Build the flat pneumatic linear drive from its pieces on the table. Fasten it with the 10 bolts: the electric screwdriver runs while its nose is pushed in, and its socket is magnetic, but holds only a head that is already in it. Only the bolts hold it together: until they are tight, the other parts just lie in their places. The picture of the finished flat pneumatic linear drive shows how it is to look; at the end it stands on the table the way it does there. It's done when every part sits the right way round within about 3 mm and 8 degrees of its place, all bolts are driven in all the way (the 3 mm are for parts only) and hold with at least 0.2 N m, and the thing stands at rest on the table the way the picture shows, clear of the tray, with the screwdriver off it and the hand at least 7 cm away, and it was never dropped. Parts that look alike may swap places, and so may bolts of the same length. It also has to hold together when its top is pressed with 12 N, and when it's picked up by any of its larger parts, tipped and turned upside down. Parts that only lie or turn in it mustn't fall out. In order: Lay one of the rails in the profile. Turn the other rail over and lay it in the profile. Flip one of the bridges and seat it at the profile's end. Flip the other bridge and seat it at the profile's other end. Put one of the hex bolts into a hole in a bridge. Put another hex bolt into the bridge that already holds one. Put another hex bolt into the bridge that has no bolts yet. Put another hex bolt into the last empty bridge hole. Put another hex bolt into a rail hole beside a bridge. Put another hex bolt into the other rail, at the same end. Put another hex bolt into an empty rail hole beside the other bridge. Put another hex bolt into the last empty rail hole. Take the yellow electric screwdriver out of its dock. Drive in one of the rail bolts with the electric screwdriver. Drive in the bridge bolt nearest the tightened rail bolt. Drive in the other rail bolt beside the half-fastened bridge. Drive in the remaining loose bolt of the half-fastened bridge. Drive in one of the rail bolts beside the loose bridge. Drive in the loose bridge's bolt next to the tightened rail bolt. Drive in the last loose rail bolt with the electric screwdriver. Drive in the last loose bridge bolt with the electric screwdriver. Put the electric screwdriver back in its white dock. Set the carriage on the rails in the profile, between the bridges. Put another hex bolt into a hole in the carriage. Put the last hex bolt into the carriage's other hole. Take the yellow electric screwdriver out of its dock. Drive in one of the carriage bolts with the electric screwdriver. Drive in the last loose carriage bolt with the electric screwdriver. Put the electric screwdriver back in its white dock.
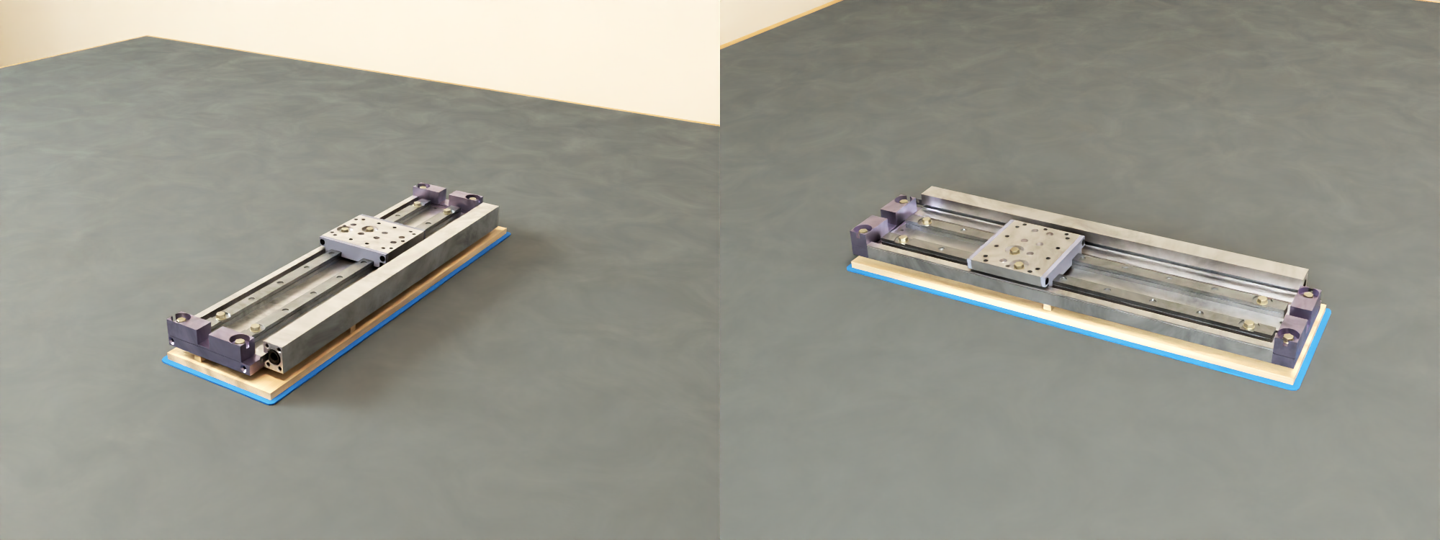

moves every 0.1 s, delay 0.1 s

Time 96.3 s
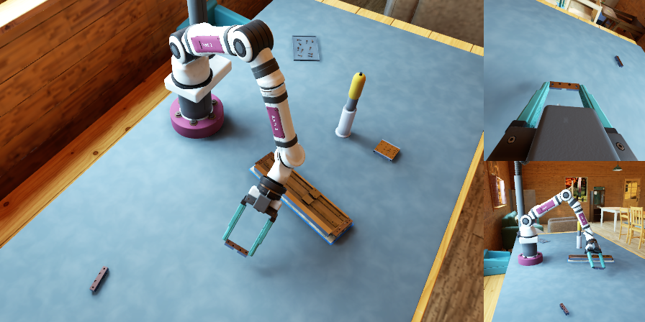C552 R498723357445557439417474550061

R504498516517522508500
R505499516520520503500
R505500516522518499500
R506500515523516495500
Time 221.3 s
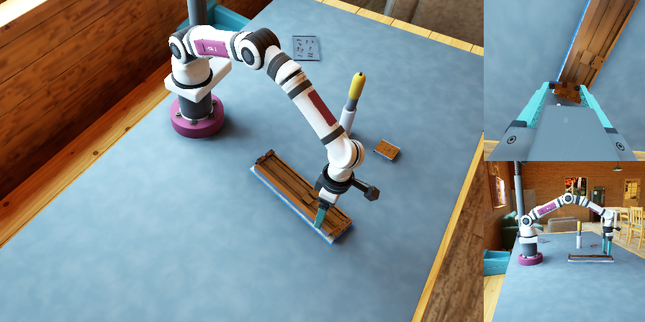C552 R554722377499600503557498582061

R527511494499516498500
R517511495499510498500
R509509497
R503506498500501500500
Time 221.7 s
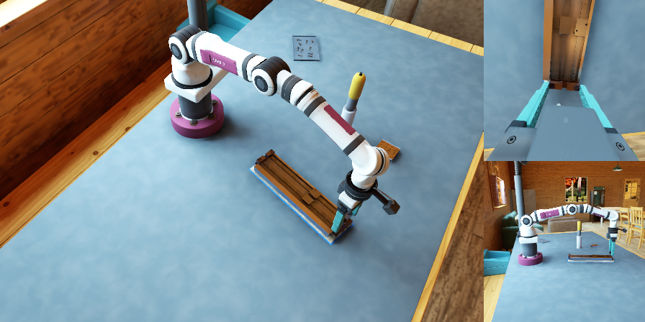C552 R566725375500600502575498566061

R501503499500500500500
hold
hold
hold
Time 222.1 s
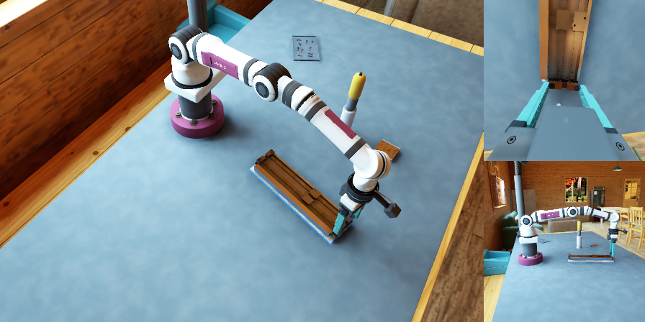C552 R567727374501600502576498565061

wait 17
R500502500
R500504500
R500506500
R501506500
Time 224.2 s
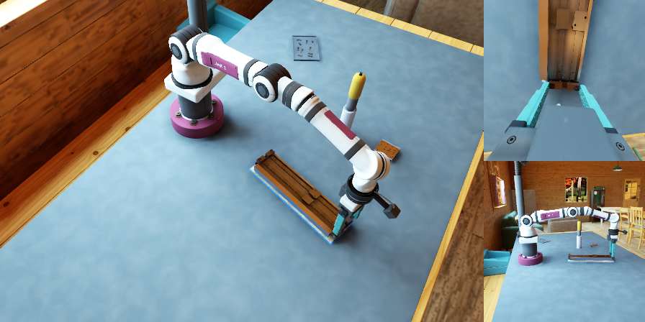C552 R567728374501600502576498565061

R501505500
R500504500
R500504500
R500503500
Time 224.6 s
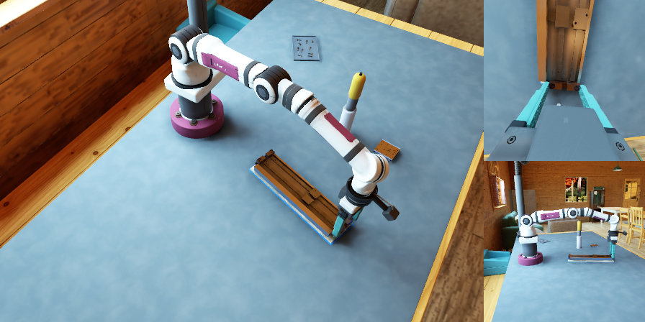C552 R567730374501600502576498565061

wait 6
R501501501
hold
hold
R502501502
hold
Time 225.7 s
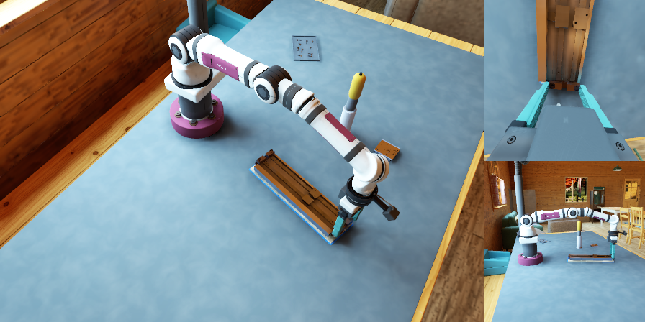C552 R567730374500600501576499565061

hold
R501501501
hold
hold
hold
R500501500
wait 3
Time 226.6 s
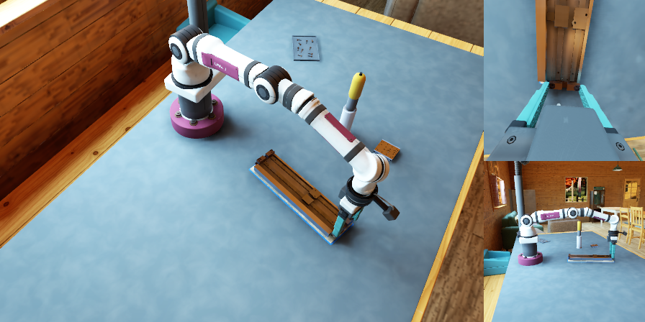C552 R567730375501600502576498565061

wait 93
R500501499
R500502499
R500503499
hold
R499504499
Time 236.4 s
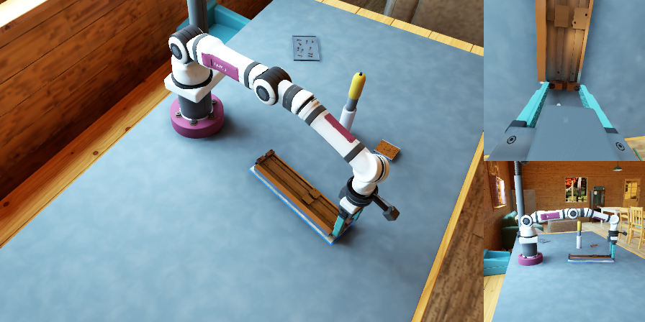C552 R567730375500600502576498565061

hold
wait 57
R500502500
R500500500
R499500499
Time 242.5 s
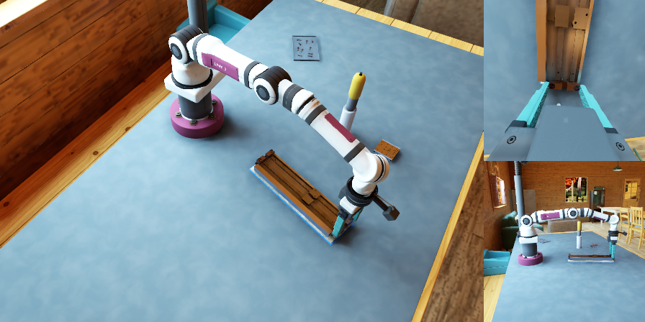C552 R567730375500600502576499565061

hold
R498500498
hold
hold
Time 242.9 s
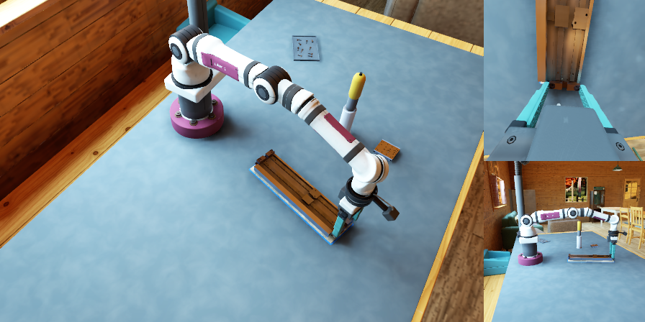C552 R567730375501600502576498565061

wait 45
R499500499
R500500500499500500515
R500500500500500500508
hold
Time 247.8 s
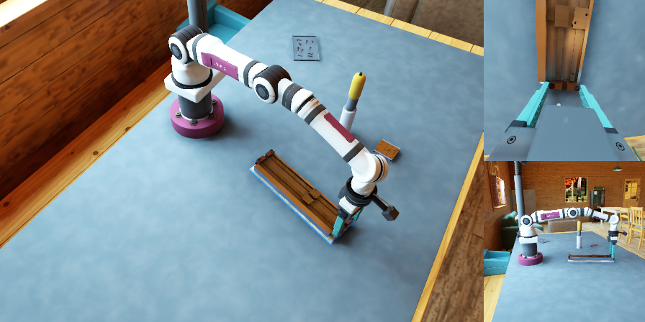C552 R567730375502600502576497565066

hold
R498501498499500501500
hold
hold
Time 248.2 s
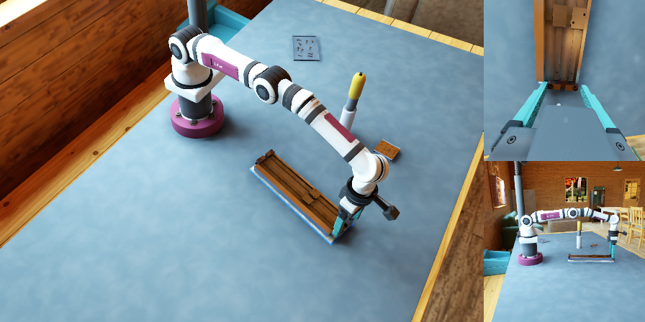C552 R568730375501600503576497565067

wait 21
R498498499
R498494499
R498487504500498500500
R498481511500495499500
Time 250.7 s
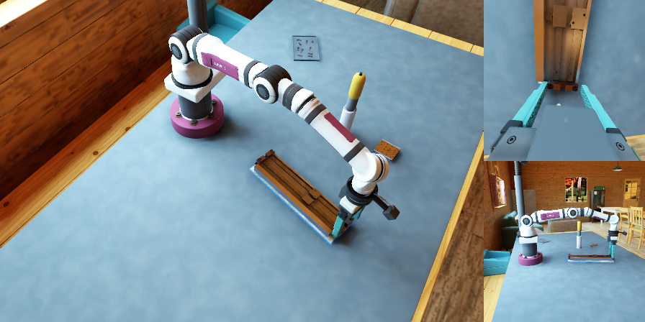C552 R567730375502600503576497565068

R499479524501491498460
R500477537501486496460
R499477547502482495460
R498480552503480494460
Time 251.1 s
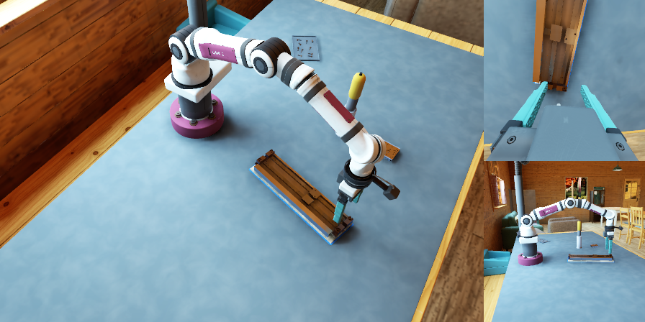C552 R567721384505600503567494574060

R497483556503479494465
R498486558504478494500
R498489559504478494500
R498491559504477494500
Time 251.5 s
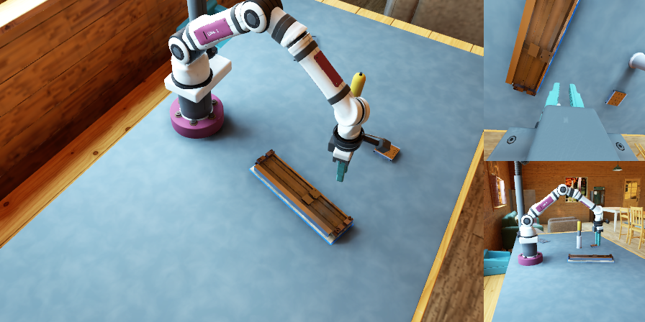C552 R566714407513599508541487590012

R497492559504477493500
R498493559504477493500
R498495559504477494500
R498495559504477494500
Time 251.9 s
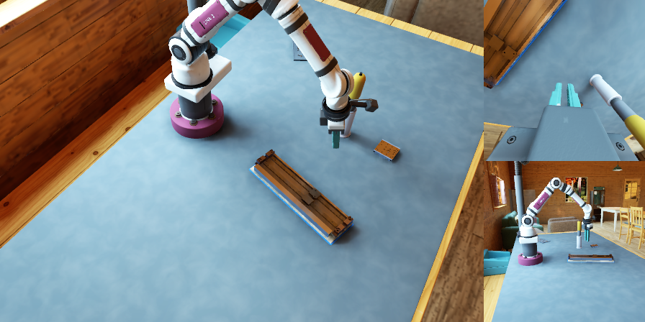C552 R565710431519597517508481598011

R498496558504477493500
R498497558504477493500
R498498558504477493500
R498500559505477493500
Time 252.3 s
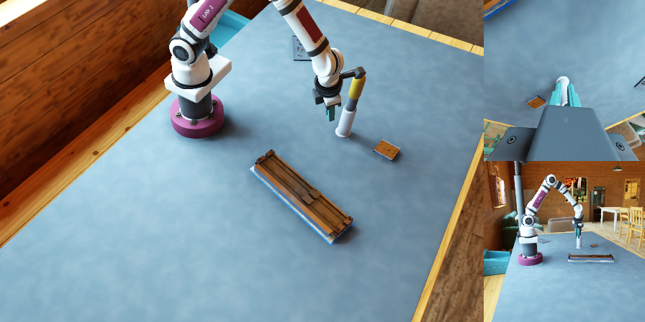C552 R564709455521594527475479594011

R497501559505477493500
R497503559504477493500
R497505560504476493500
R497506560504476493500
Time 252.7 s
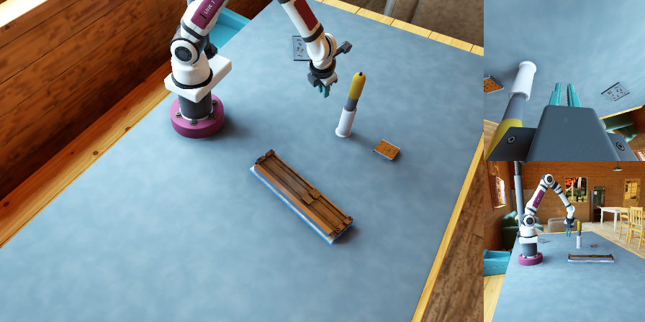C552 R563709480519591537444480580011

R497507559504477492500
R497509559504477492500
R497510559504477493500
R498511559504478493500
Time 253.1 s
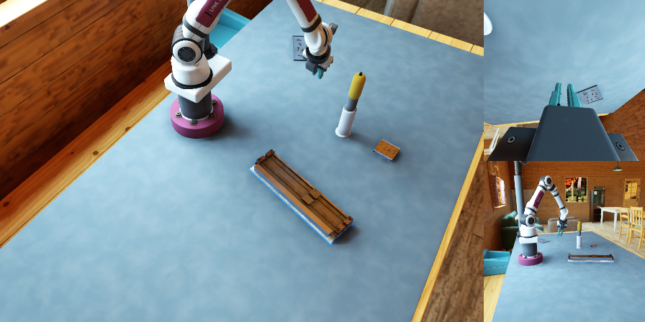C552 R561713505515588546419484556011

R497513558504478493500
R497515557504478493500
R498516553504480493500
R498516546504482494500
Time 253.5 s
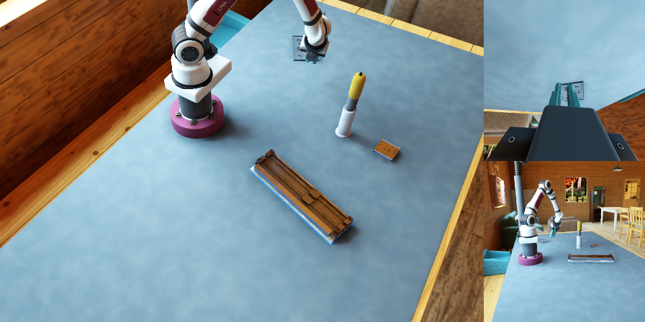C552 R559718529507585552404491527011

R499514535503486495500
R500511524503490497500
R500506514502495498500
R500502507
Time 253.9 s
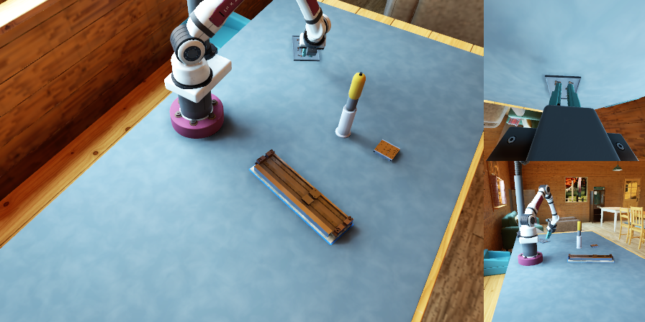C552 R558724544501583556400497506011

hold
hold
R501500500
hold
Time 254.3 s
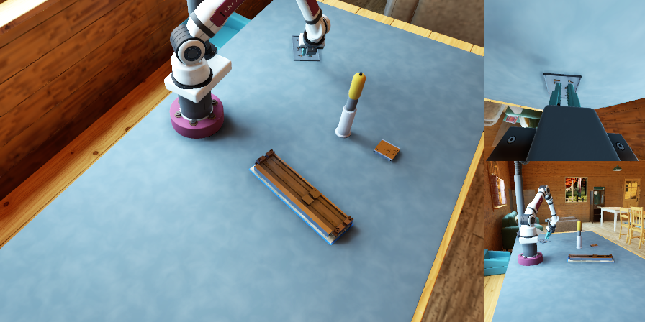C552 R558725545501583556400498505011

hold
R500500500500499500500
hold
hold
hold
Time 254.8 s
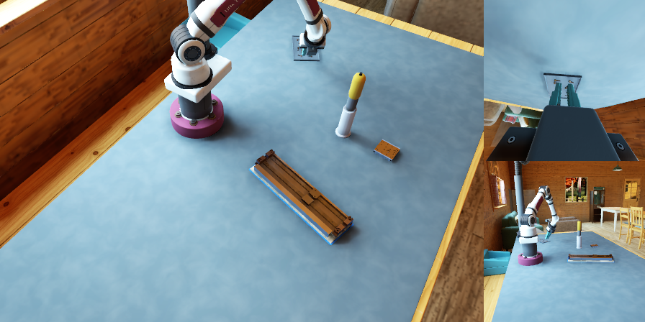C552 R558725545500582557400498504011

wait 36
R500500502501499500500
R500500508503497500500
R499499516505493501500
R498498527508488501500
R497500536511483502500
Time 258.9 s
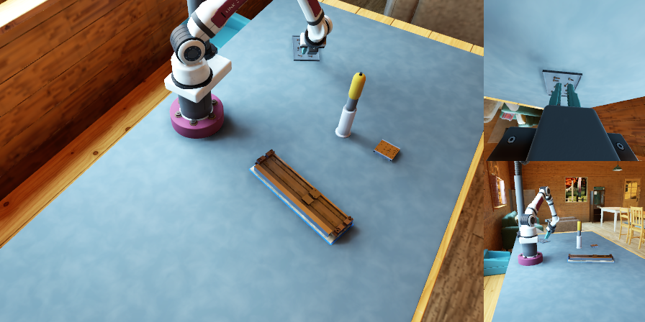C552 R558725549497580560400497499011

R496503542514480502500
R496506542514480502500
R496509536513483502500
R497510525510488502500
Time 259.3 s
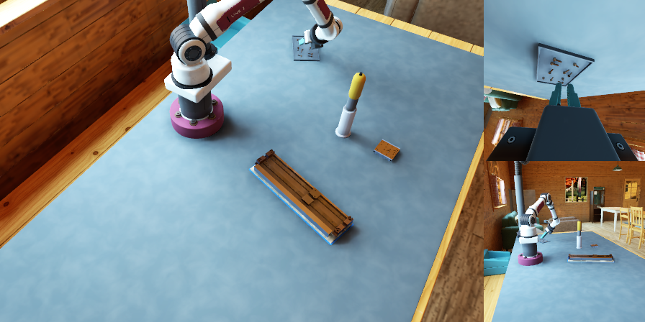C552 R557726565477569569404496472011

R498509513506494501500
R499507506503498500500
hold
hold
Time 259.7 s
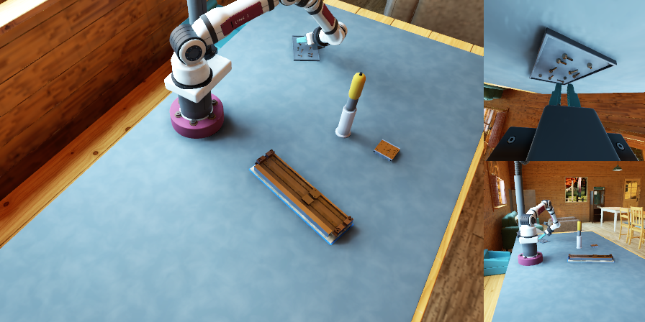C552 R556730572467562571408498460011

hold
hold
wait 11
R500501500
R500503500
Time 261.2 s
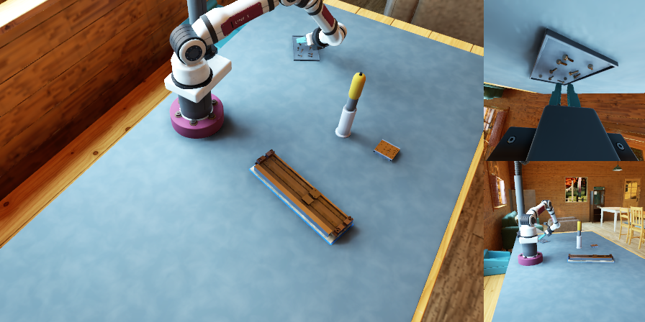C552 R556730572468562572408498460011

R500505500
R500505500
R500505500
R500505500
